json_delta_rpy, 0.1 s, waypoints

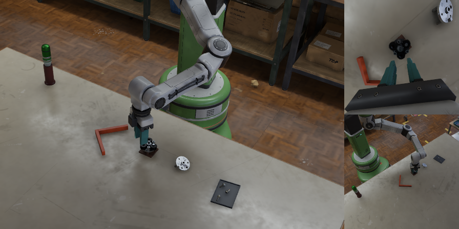R 834 80 80, 0 0 -100, 62 79 0, 31. Base. Camera 2138 657 1349, -73 -26 -63, -37 93 5

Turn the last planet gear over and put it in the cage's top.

{"arm": {"position": {"x": 0.1, "y": 0.3, "z": -23.1}, "rotation": {"roll": 0.1, "pitch": -0.1, "yaw": -0.4}}, "base": {"forward": -0.2, "left": -0.2, "turn_left": 0.0}}
